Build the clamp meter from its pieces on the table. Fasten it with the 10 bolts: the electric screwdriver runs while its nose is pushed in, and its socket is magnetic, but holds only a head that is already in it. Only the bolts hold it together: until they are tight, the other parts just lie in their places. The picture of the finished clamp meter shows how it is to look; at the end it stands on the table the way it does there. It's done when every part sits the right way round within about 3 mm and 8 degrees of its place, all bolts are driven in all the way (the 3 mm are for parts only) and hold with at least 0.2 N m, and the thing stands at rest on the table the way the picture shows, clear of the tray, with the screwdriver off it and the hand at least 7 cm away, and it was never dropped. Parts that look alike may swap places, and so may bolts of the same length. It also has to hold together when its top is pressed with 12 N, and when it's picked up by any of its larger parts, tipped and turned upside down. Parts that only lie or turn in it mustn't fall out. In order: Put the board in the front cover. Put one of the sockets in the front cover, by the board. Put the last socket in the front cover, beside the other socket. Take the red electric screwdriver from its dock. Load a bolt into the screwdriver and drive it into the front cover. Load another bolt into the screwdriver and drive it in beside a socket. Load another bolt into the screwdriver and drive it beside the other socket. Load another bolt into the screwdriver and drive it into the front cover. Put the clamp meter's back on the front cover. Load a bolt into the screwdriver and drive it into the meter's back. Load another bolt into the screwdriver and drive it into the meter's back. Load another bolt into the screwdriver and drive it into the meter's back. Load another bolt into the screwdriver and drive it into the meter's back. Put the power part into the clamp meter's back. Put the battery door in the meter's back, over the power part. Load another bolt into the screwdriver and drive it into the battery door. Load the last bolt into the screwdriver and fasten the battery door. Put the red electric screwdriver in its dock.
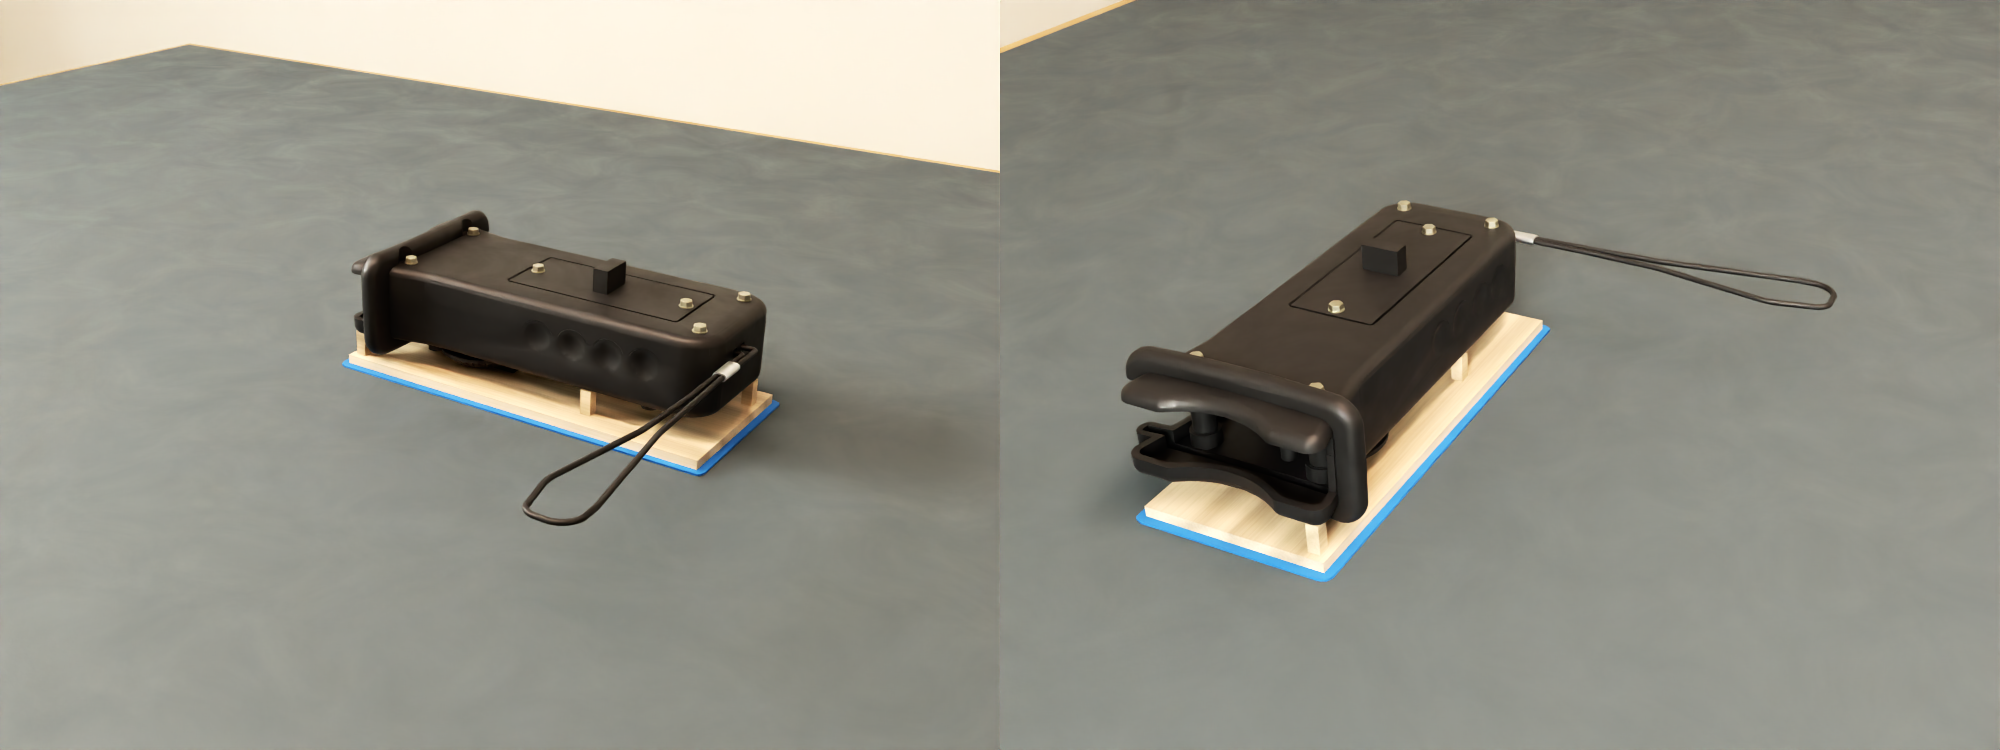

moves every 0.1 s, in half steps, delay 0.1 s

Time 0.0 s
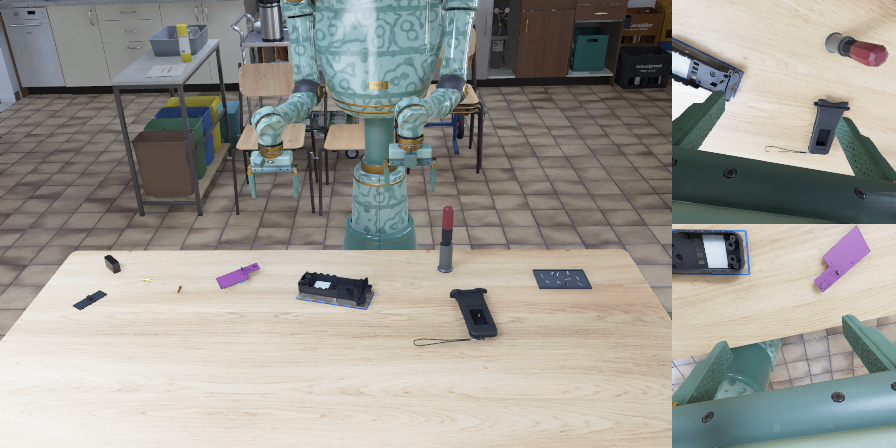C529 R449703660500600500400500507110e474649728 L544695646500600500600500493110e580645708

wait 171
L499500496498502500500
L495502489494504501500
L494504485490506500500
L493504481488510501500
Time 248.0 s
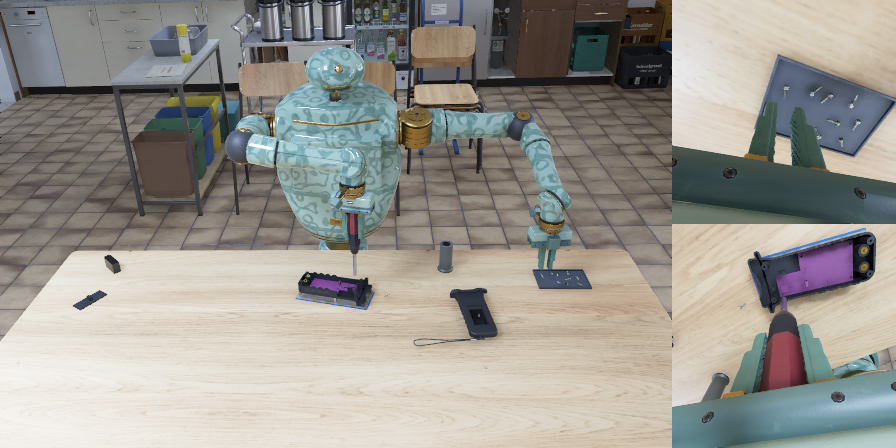C529 R504722632500600500405500532029e433656641 L643760642500600500600500504013e633674707

R496478501 L472496497500510500500
R488464503 L446490497500520500500
R470458505 L424486494500530500500
R442460508 L405484490500538500500
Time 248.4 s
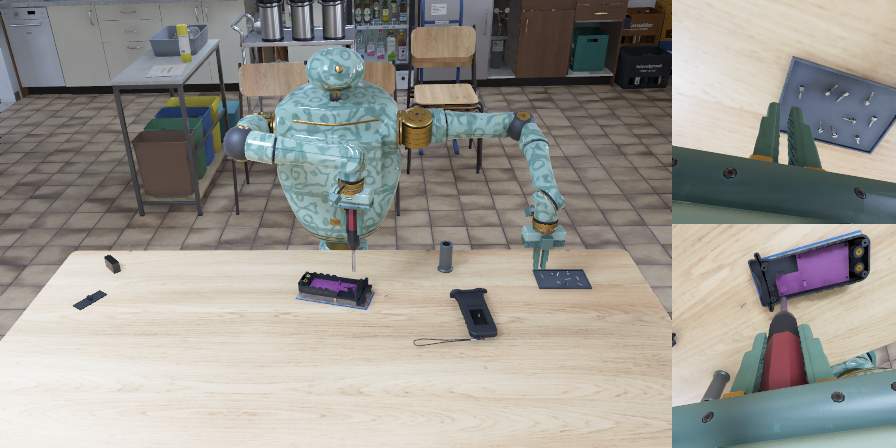C529 R502716632500600500405500532029e430652643 L634759641500600500600500493010e633674707

R424472508 L393484485500542500500
R419486507 L390486482500542500500
R434496506 L394490481500542500500
R457498502 L395494483500542502500
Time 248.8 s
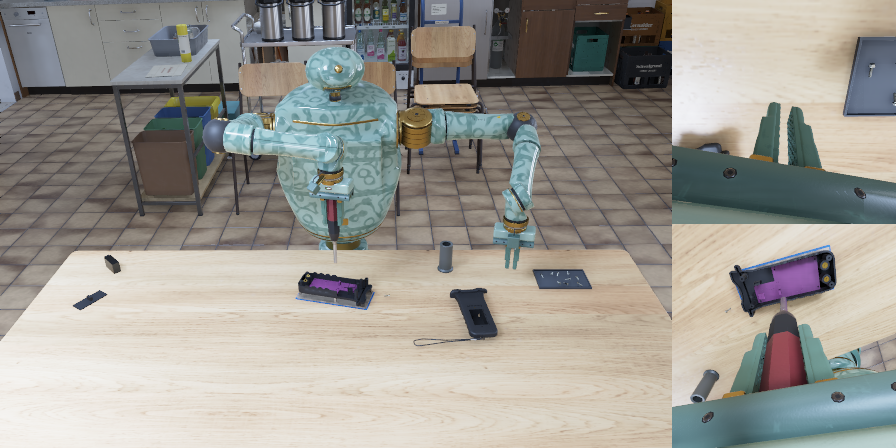C529 R488712634501600500405501532029e417649645 L614756638500600500594499466010e633675703

R478498501 L395496485500542502500
L392496487500542500500
L390498488500542500500
R500498502498500500500 L389502486500540500500
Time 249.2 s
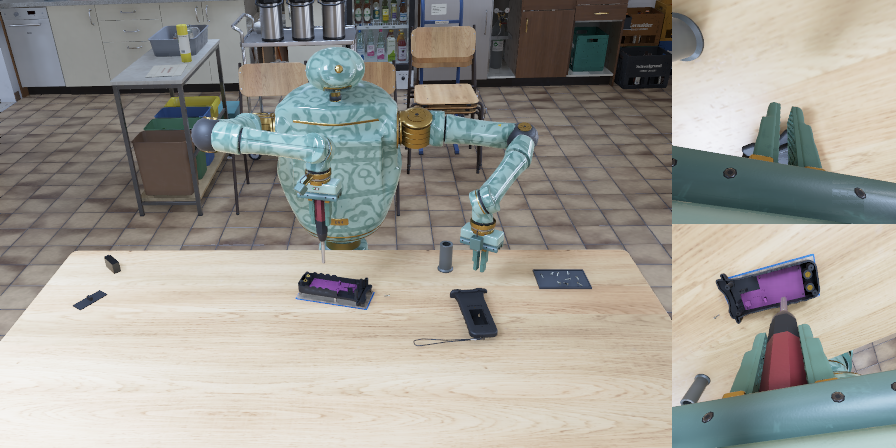C529 R482712634500600500405500532029e411649647 L587755634501600500575499434010e630681687

L389504486500540502500e466522414
L389502484500542502500
L390502482500542500500
L391506484500542500500
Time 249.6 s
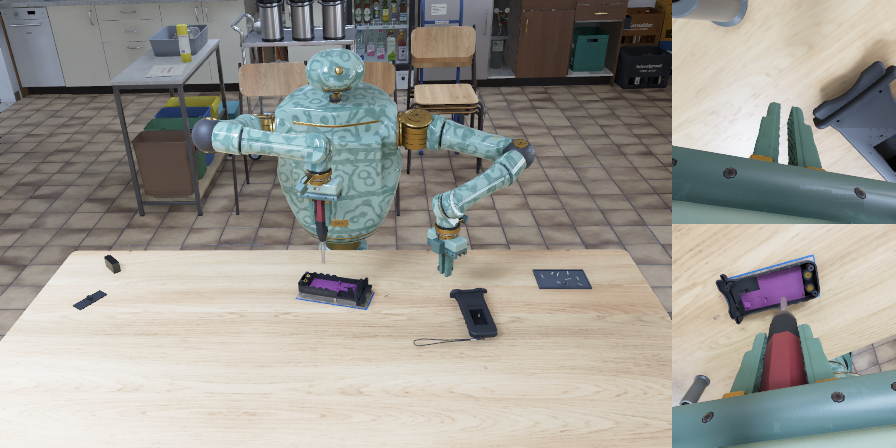C529 R482712634500600500405500532029e411649647 L562756631500600500551500414010e620686667

L391512484500542500500
L389514484500542502500
L396512488500540502500e421512431
L409510491498534500500
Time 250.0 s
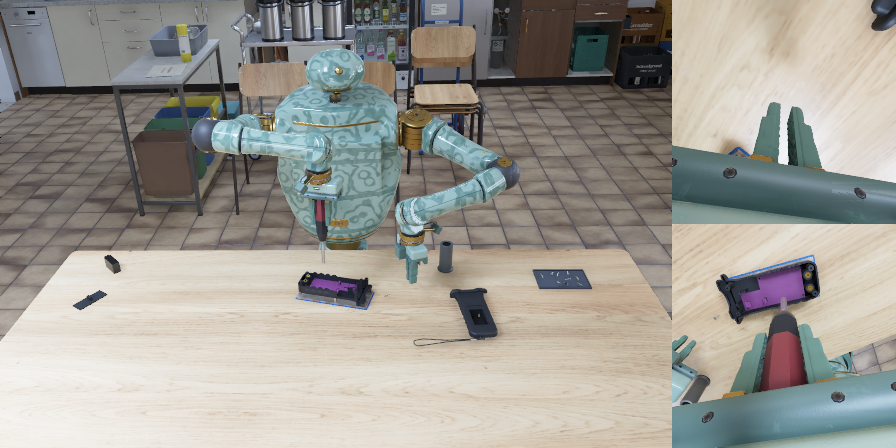C529 R482712634500600500405500532029e411649647 L538759628500600501521501402010e603690650

L433508494498526500500
L458506498500516502500
L481504498500508502500
hold
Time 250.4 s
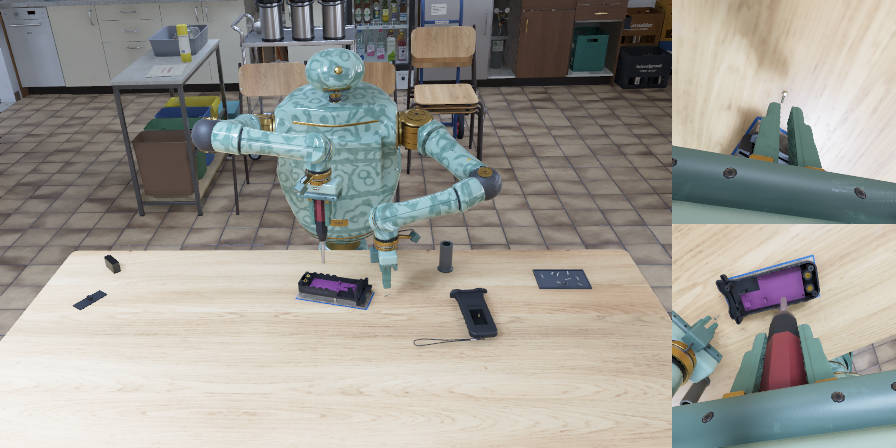C529 R482712634500600500405500532029e411649647 L525760627500600501504501400010e594691644

hold
L500498502
hold
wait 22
L500502502
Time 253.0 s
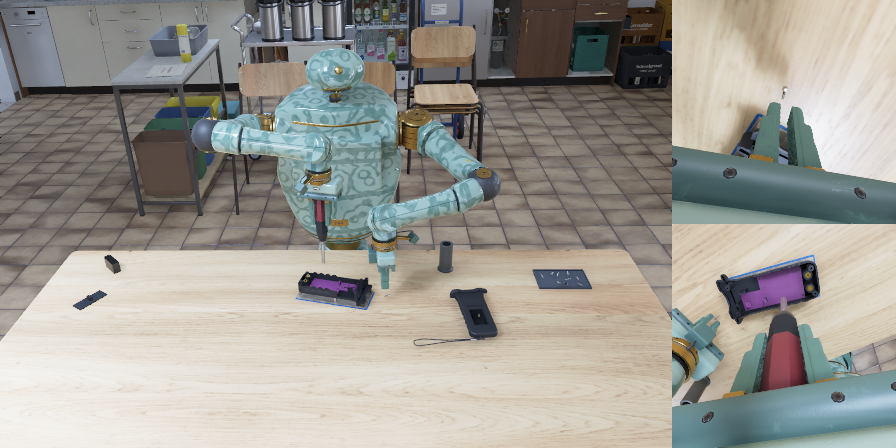C529 R482712634500600500405500532029e411649647 L525761627500600500503500400010e594692644

L500508502500502500500
L500510502
L500510500498504500500
L500510502
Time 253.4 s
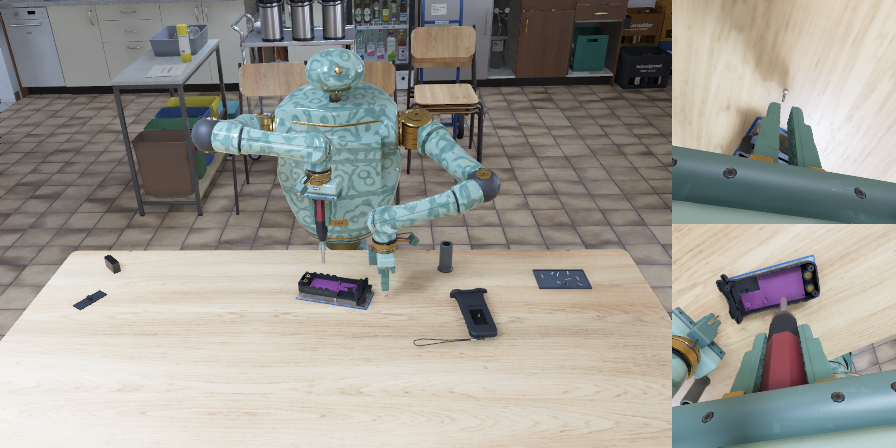C529 R482712634500600500405500532029e411649647 L525763627500600500501500400010e594693644

L500510502
L500510502
L500510502500502500500
L500508502
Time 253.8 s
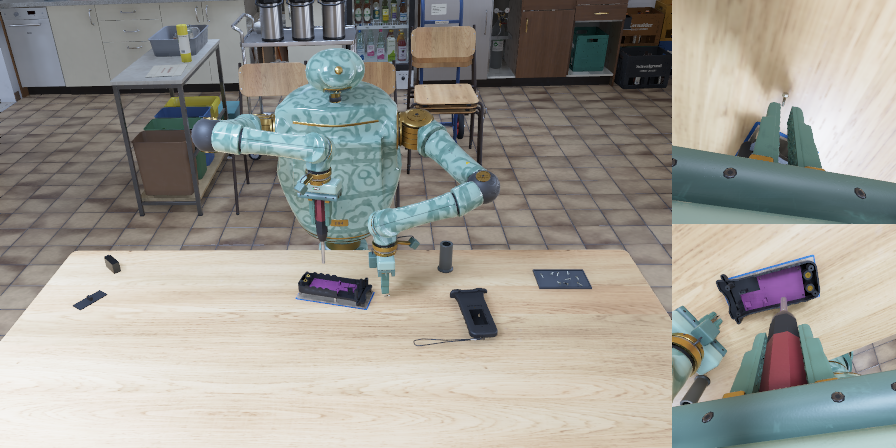C529 R482712634500600500405500532029e411649647 L525765627500600500500500400010e594694645

L500508502
L500510502
L500510500
L500508500500502500500
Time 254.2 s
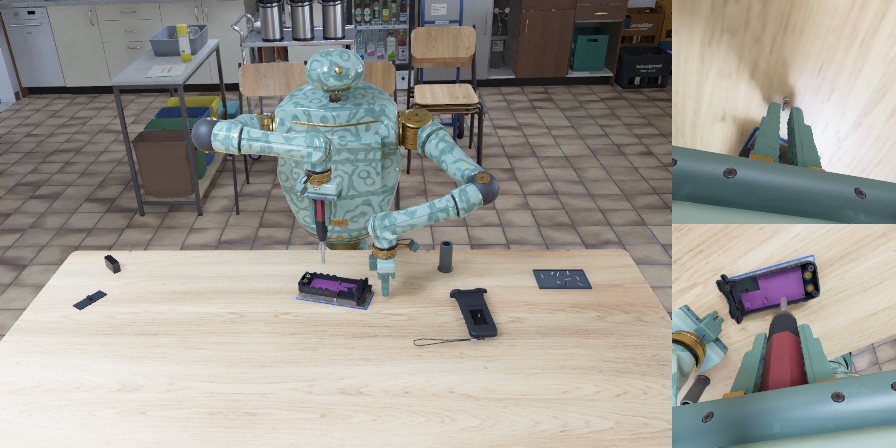C529 R482712634500600500405500532029e411649647 L525768627500600500500500400010e593695645

L500508502
L499506502500500500500
L498504500
L498504500
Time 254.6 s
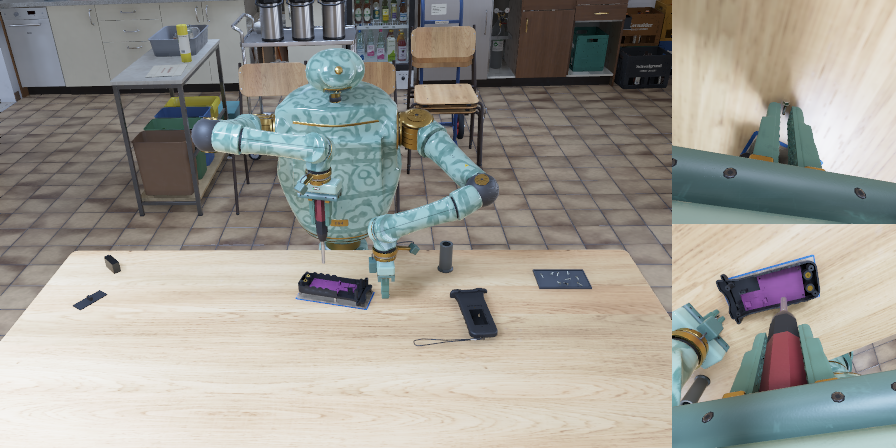C529 R482712634500600500405500532029e411649647 L525769627500600500499500400010e593696645

L500504502
L501504504
L501504504
L500498502
hold
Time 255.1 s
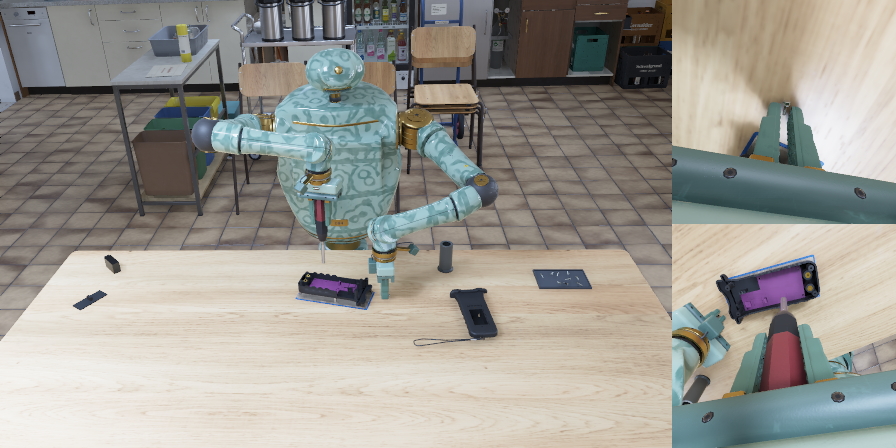C529 R482712634500600500405500532029e411649647 L525770627500600500499500400010e593696645

hold
L500500500
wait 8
L500500500500500500491
hold
hold
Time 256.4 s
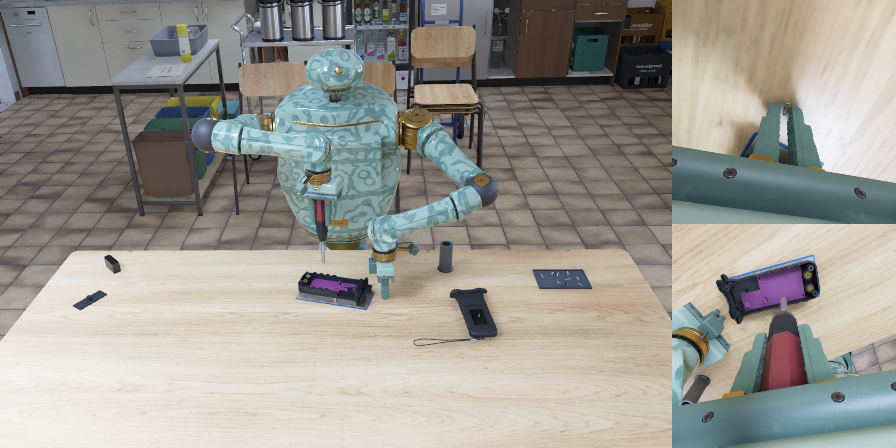C529 R482712634500600500405500532029e411649647 L525770627500600500499500400001e593696645

hold
hold
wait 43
L500494502
L500488502500502500500
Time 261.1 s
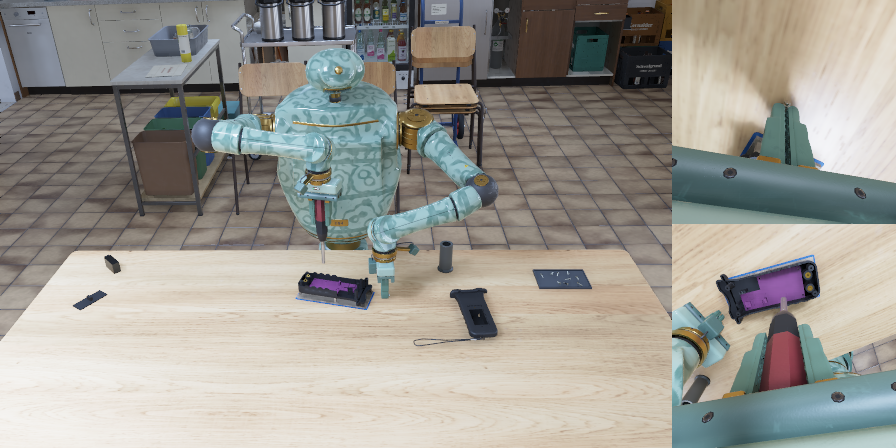C529 R482712634500600500405500532029e411649647 L525770627500600500499500400002e593696645

L499476504501508504500
L497468505502518508500
L497472503501536514500
L498480500503554522500
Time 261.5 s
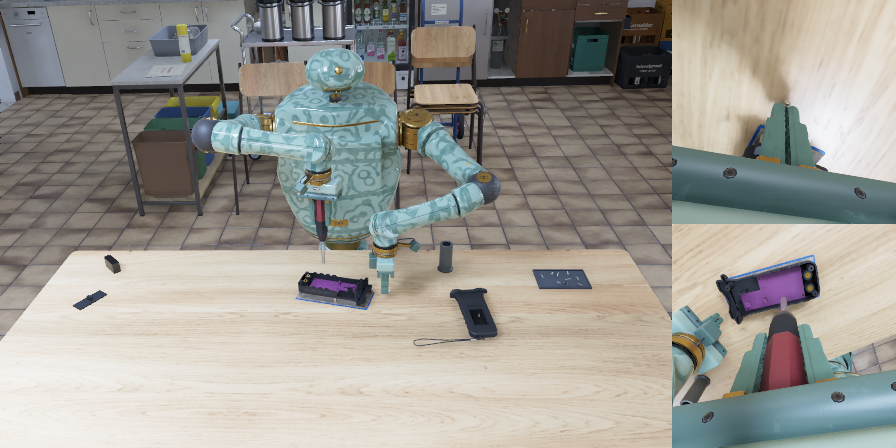C529 R482712634500600500405500532029e411649647 L524764627496600501488501401002e596693646

L496488501501566529500
L496494499496572534500
L496496499492572535500
L496494499488572536500
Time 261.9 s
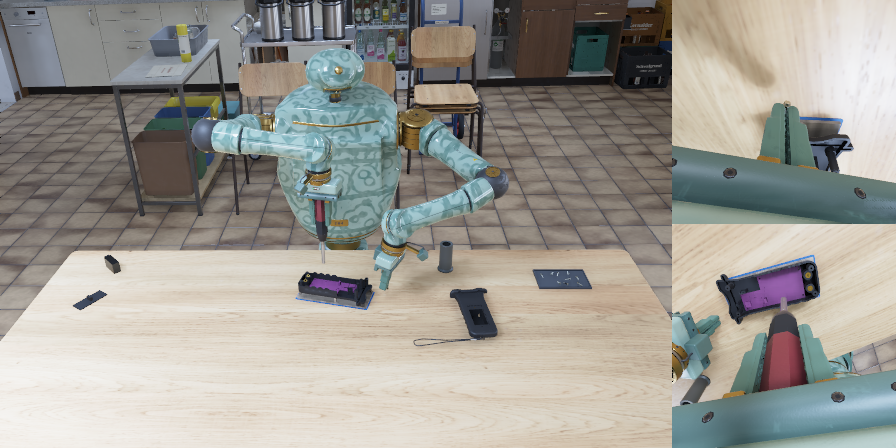C529 R482712634500600500405500532029e411649647 L524762627479597507447494415002e602693650

L494492499484570537500
L494492501480568538500
L494494501477568539500
L496492501473566542500
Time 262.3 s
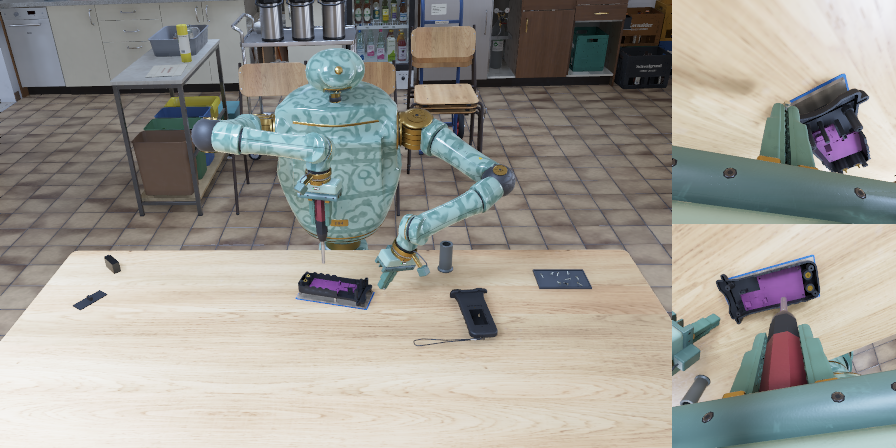C529 R482712634500600500405500532029e411649647 L523761627455588514415463462002e608695656

L495492503469564543500
L496492501465560544500
L496490499462558544500
L496490499460554545500
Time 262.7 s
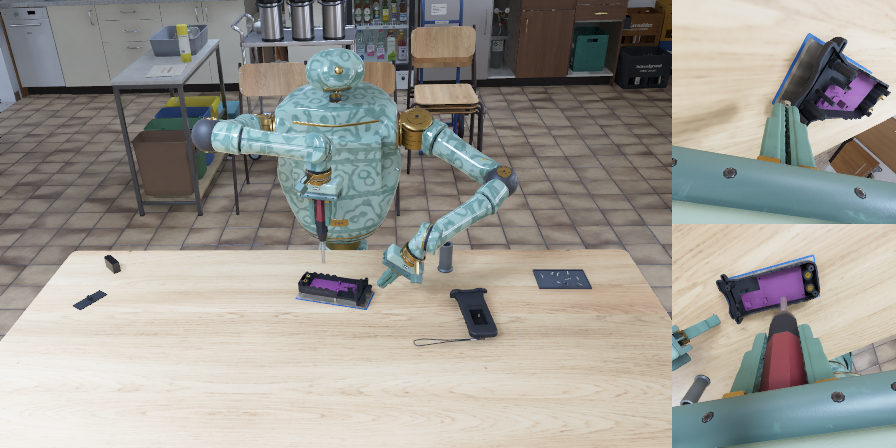C529 R482712634500600500405500532029e411649647 L522759627437575521427434514002e610699660

R508496500 L496490501456552546500
R518494500 L498490500452548547500
R542488494 L500490500450544549500
R567482488502500500500 L498490500448540550500
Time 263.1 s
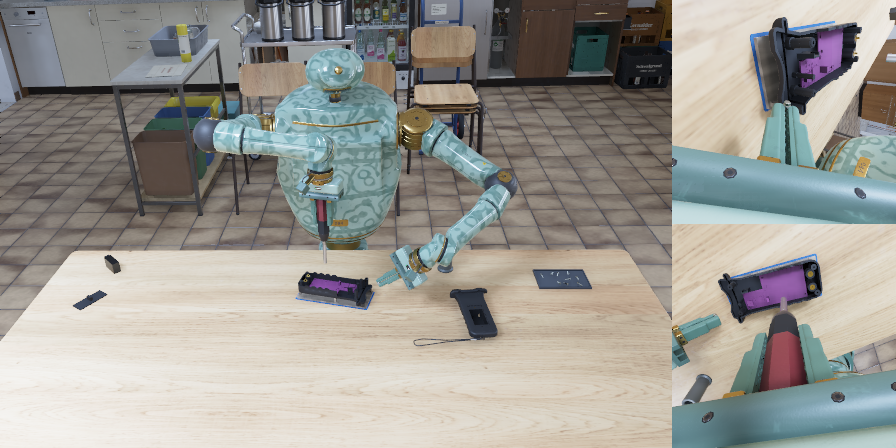C529 R484712634500600500405500532029e413649646 L521757627424559525461426555002e611703663

R591486484 L500492500446538548500
R602492481 L500492500444534549500
R602502481500500498500 L498490500443528551500
R597510484501500498500 L498488500443524551500
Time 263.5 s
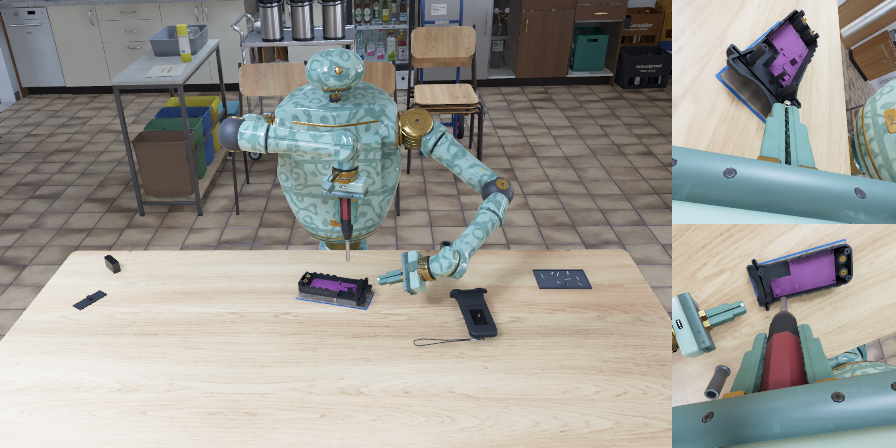C529 R506709629500600501405499532029e438649643 L521755627411536529511454588002e608712667

R580518489 L500488500447518544500
R556520492 L500490500455514536500
R530514495 L498494500471508524500
R510508498 L498496500485504514500
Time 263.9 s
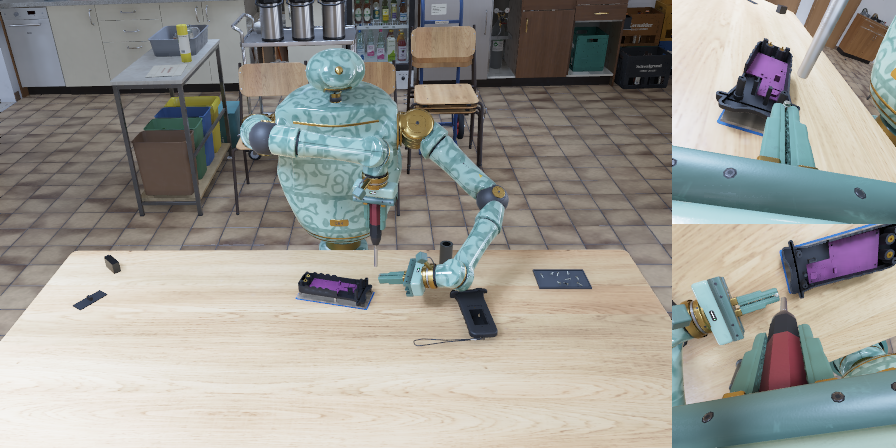C529 R521714627500600502405499532029e451653644 L521753626407518531531495595002e606717668

R502502500
hold
hold
hold
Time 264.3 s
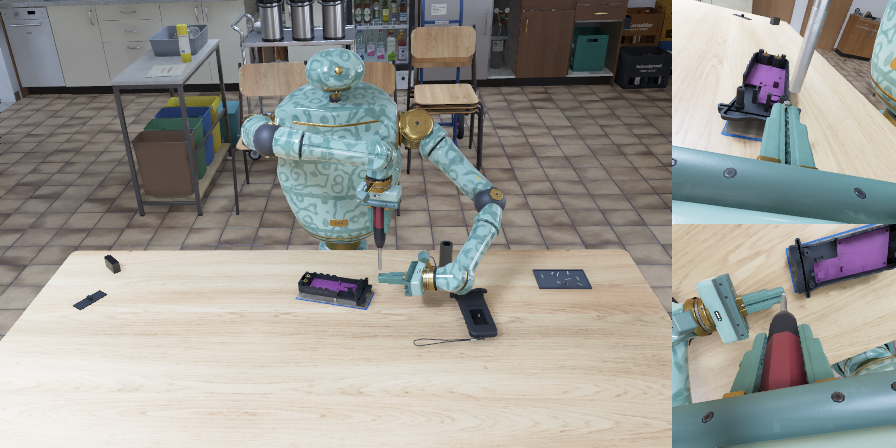C529 R522714627501600502405500532029e452653644 L521753626406516531532500595002e605717668

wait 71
R498498500
R497502497
R497506495502500500500
R497512497
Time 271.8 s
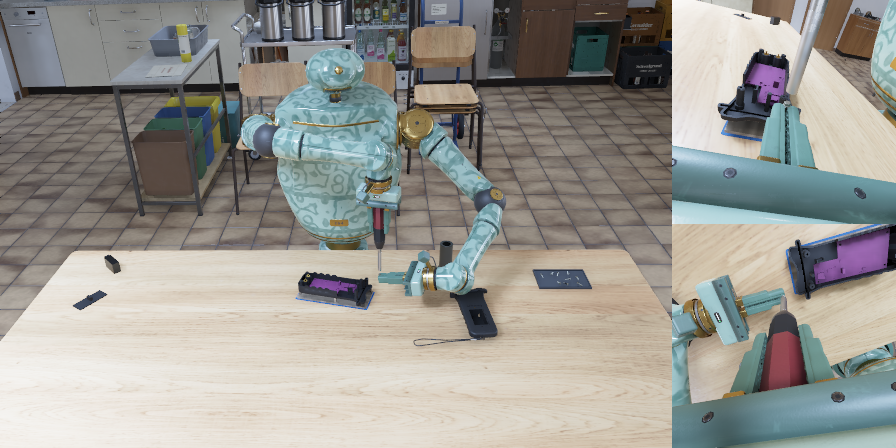C529 R521716626501600503405500532029e451654644 L521753626406516531532500595002e605717668

R498514500
R499512502
R500508502
R500508502
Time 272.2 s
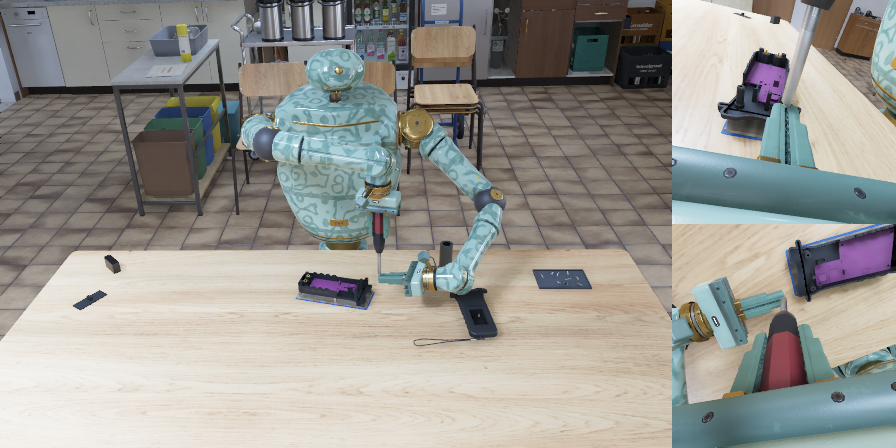C529 R521718626501600503405500532029e451655643 L521754626406516531532500595002e605717668

R500508502
R500508502
R500508502 L498494500499500502500
R500510502
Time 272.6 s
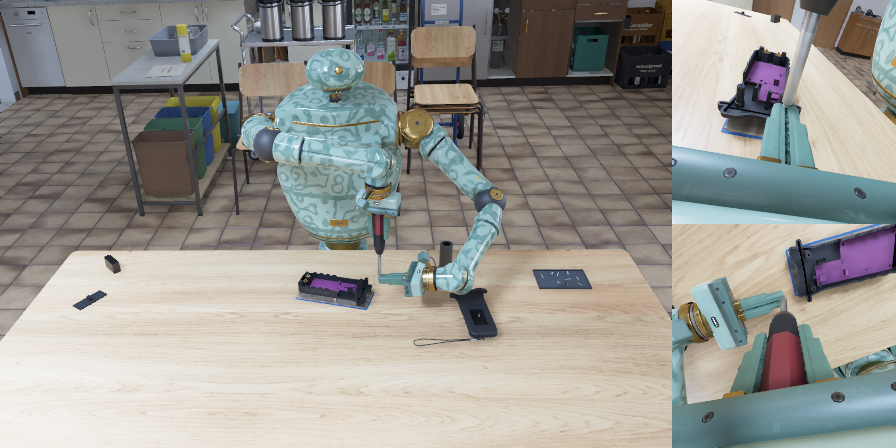C529 R521719626501600503405500532029e451656643 L521754626406517531532501595002e605717668

R500512502
L500494500
hold
hold
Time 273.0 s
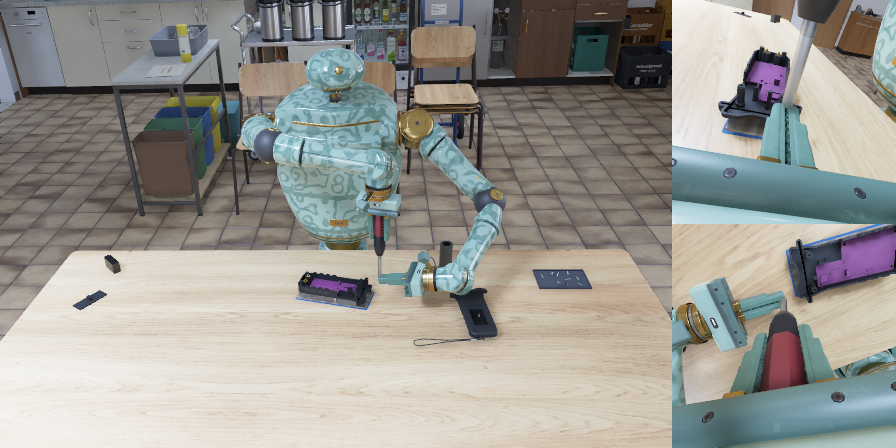C529 R521720625501600503405500532029e452657643 L521754626407517531532501595002e605717668

R500504502
R500500502
R500496502
hold
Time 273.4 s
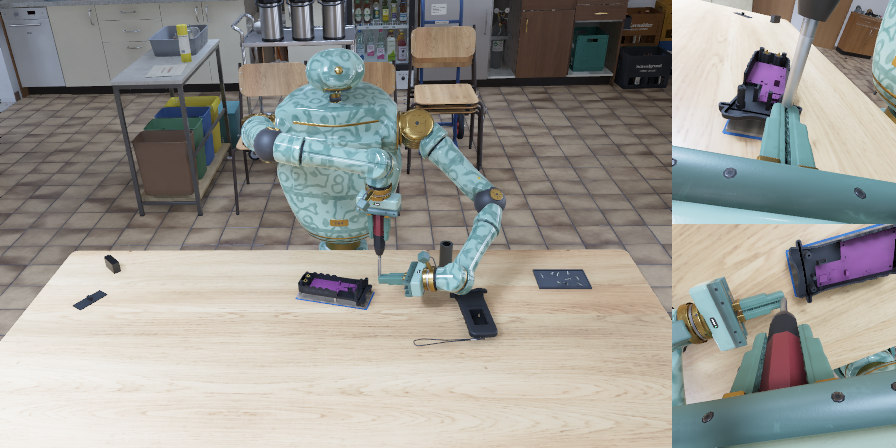C529 R521719625500600503405500532029e452656643 L521754626406516531532501595002e605717668

hold
hold
hold
hold
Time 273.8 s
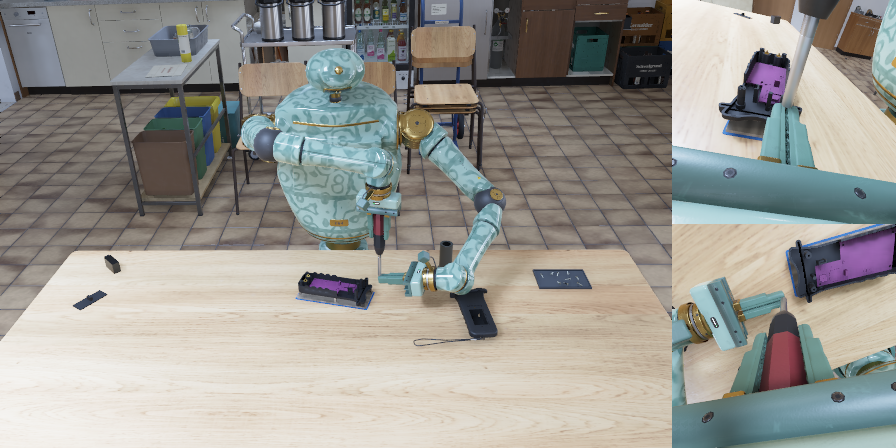C529 R521719625500600503405499532029e452656643 L521754626406516531532501595001e605717668

hold
hold
hold
hold
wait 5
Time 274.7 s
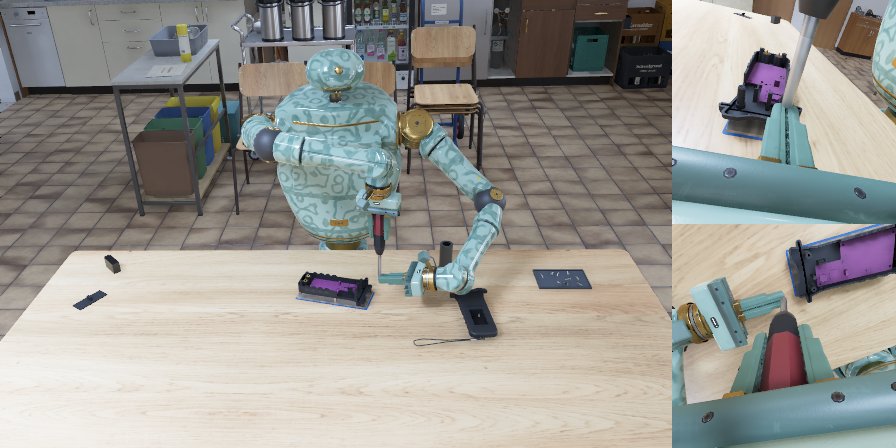C529 R521719625500600503405500532029e452656643 L521754626406516531532501595001e605717668

hold
L499496502500500502514
hold
hold
hold
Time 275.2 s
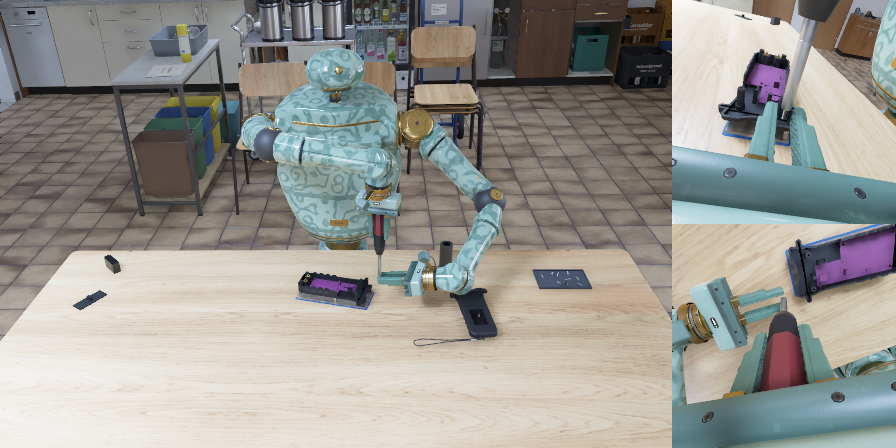C529 R521720626501600503405500532029e452657643 L521753626406515531532501595015e605717668

hold
L504500501
L510498500501500498500
R499490502 L524494496509498494500
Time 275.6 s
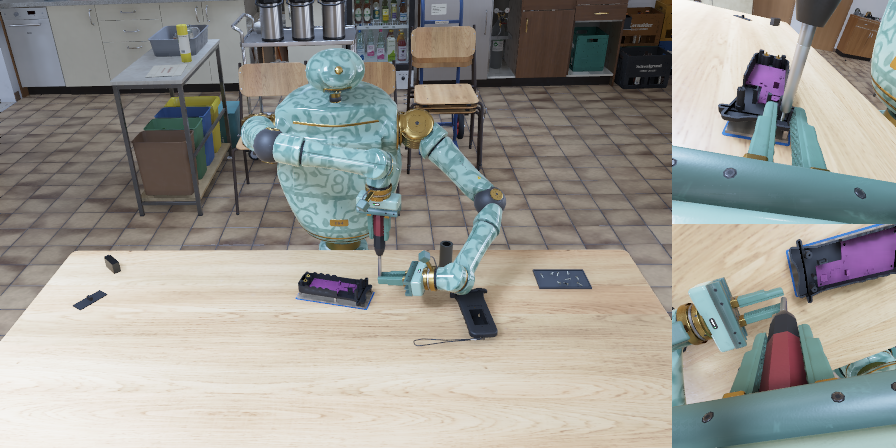C529 R521720626501600503405500532029e452657643 L522753626406516531532500595015e605717668

R495482503 L540492496518496487500
R485464506 L558494500532492478500
R474444511 L569494506550488467500e540454511
R457450517 L574492509560482460500
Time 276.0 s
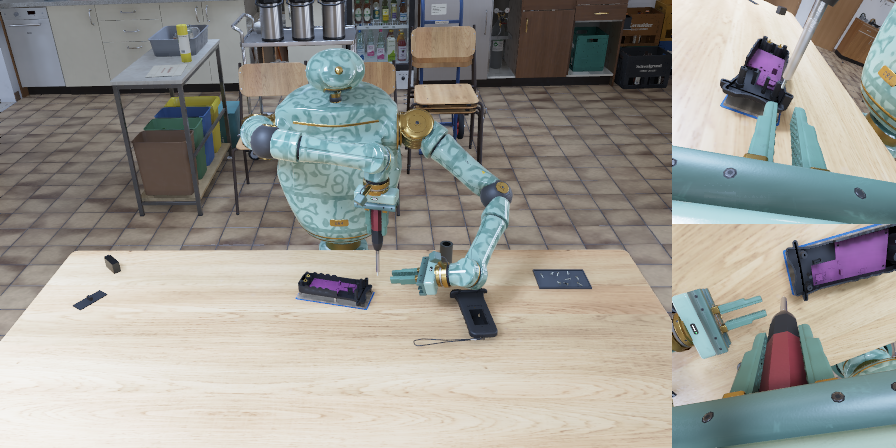C529 R518713627501600503405500532029e448652644 L534752626408524530523472593015e612710670

R444472522 L573492511566478457500
R444512522 L575494510567474455500
R451550520 L574496509565472455500
R468564514 L576496508566468457500
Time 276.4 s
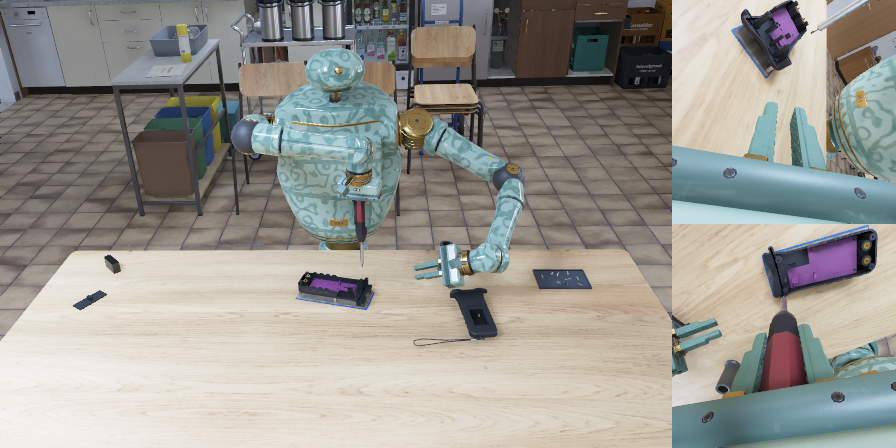C529 R508713631501600502405500532029e438650643 L549750627412538529494432573015e619702673

R483558508 L580496507565462455500
R493538506 L578496508561460456500
R497516505 L574494509559458457500
R499504502 L574500507559454457500
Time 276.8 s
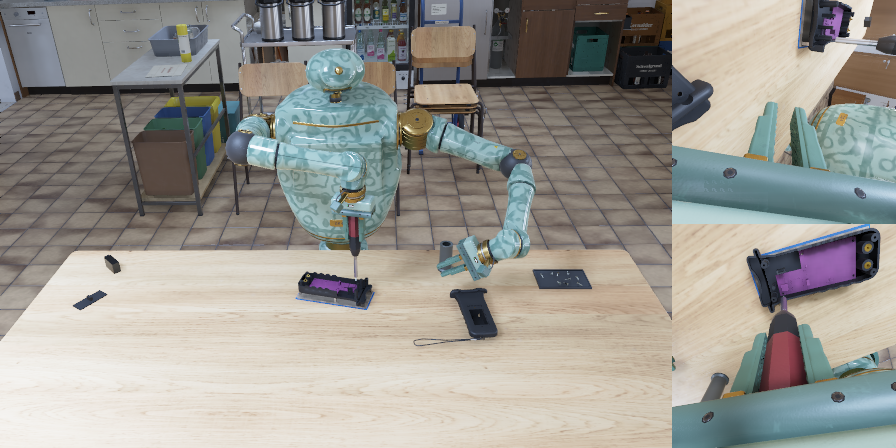C529 R505725632501600503405500532029e434657641 L568749629421556526447417519015e625691680

L574504507556452459500
L576506508554448460500
L578504508552446458500
L578506508550444459500
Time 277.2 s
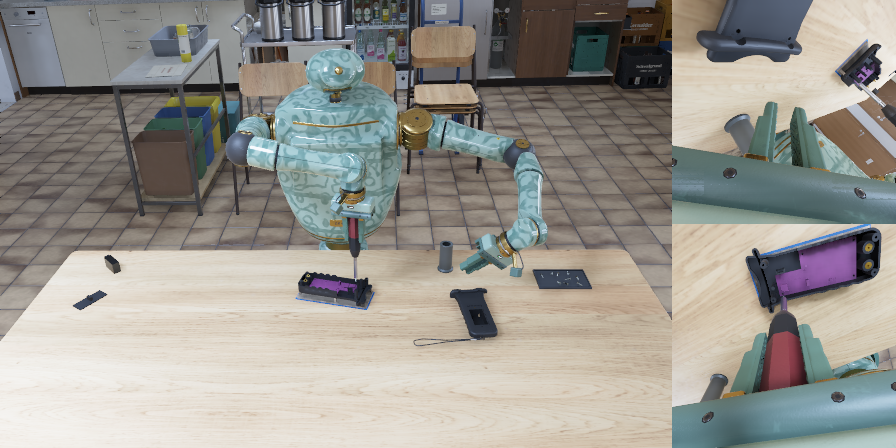C529 R505725632501600503405500532029e434657641 L585750630432569522428442462015e628686685

L579508509546440462500
L580508513544438462500
L582502515542436463500
L581500513538434464500
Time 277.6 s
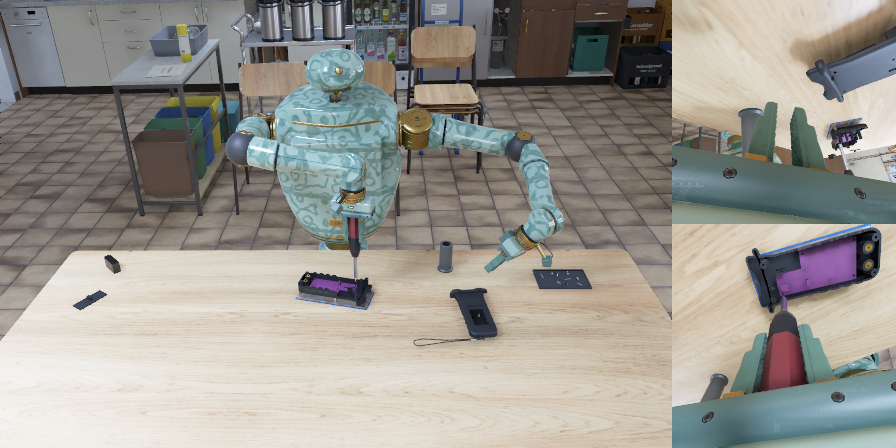C529 R505725632501600503405500532029e434657641 L603752632444581518447482417015e630682690

L581504511537430464500
L578506508533428465500
L580506505531428466500
L582508507527426467500
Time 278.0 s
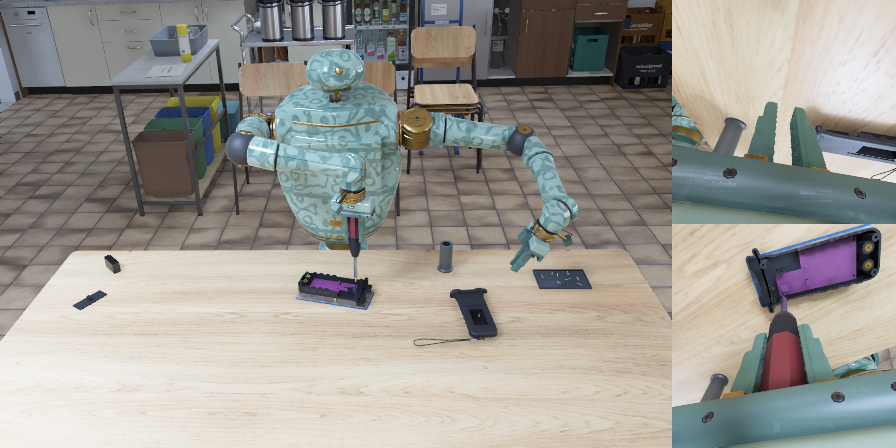C529 R505725632501600503405500532029e434657641 L621753633458590513499514401015e631680693

L580512509525424467500
L580512509521422470500
L579512509518420471500
L576510508514420472500
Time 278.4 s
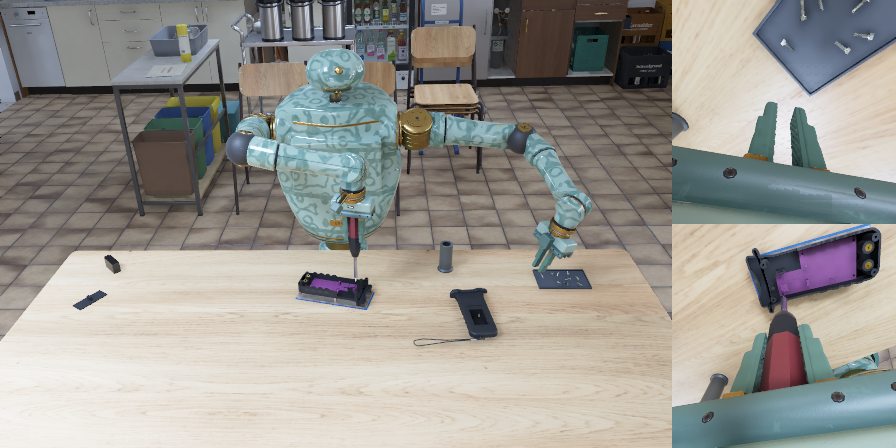C529 R505725632501600503405500532029e434657641 L637756635472596509552523418015e632679695

L578510506509420471500
L582510507507420471500
L580510509504420474500
L570508509501428479500
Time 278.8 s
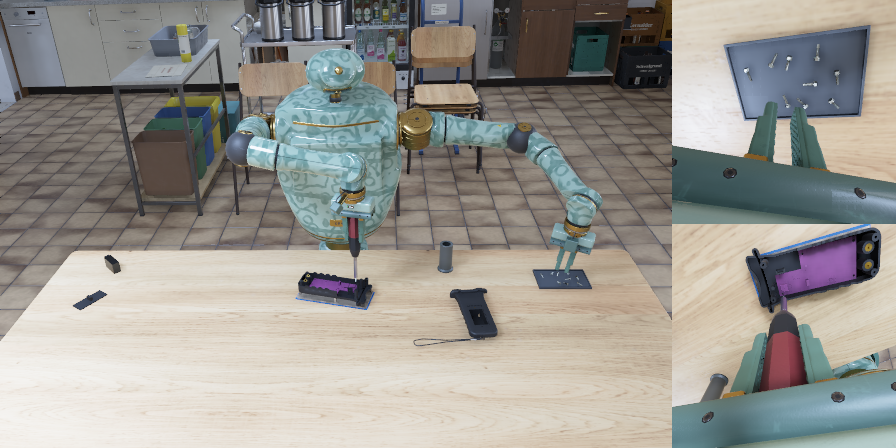C529 R505725632501600503405500532029e434657641 L658759636491600503596510474015e632679696

L558506508498440482500
L538506505497458486500
L521504503498476492500
L508502500499490496500
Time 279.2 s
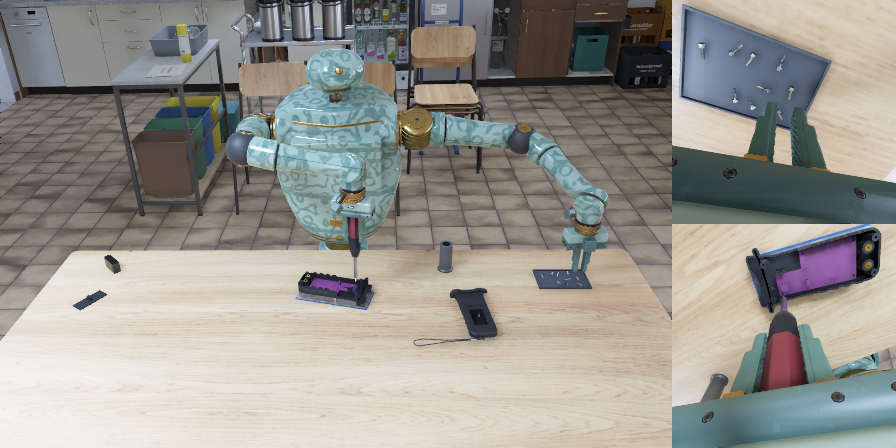C529 R505725632501600503405500532029e434657641 L667760637500600500600500507015e632680696

hold
L500498502
L500498502
hold
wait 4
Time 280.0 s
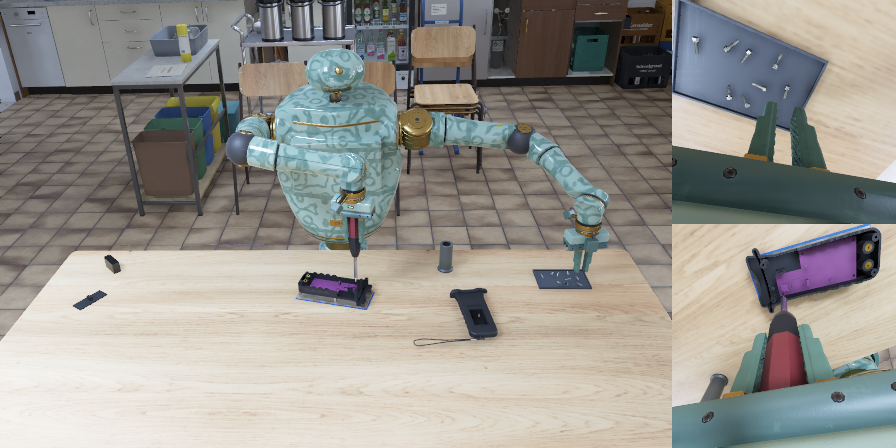C529 R505725632501600503405500532029e434657641 L667760637500600500600500508015e632680696

hold
hold
hold
hold
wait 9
